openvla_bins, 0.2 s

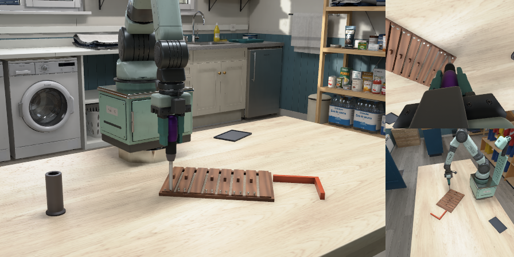R -58 28 1249, -1 97 24, -83 12 -54, 35. Camera 1243, 1 -97 -24

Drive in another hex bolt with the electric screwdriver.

128 128 127 128 128 128 0
